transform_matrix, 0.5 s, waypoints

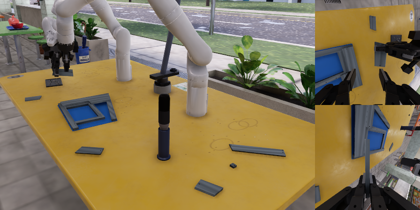R 513 -221 157, 26 71 -66, -2 69 73, 5. L 493 -118 216, -8 -49 -87, -29 -82 49, 54. Camera 914 1144 536, -56 -73 -39, -79 61 0
right matrix: -0.966 -0.022 0.258 0.513 0.173 0.685 0.707 -0.221 -0.192 0.728 -0.658 0.157; gripper: 0.005
left matrix: 0.954 -0.290 -0.082 0.493 -0.292 -0.824 -0.486 -0.118 0.074 0.488 -0.870 0.216; gripper: 0.054

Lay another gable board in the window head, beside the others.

right matrix: -0.940 0.187 0.286 0.523 0.342 0.545 0.766 -0.165 -0.012 0.817 -0.576 0.166; gripper: 0.000
left matrix: 0.954 -0.290 -0.081 0.493 -0.292 -0.823 -0.487 -0.118 0.074 0.488 -0.870 0.216
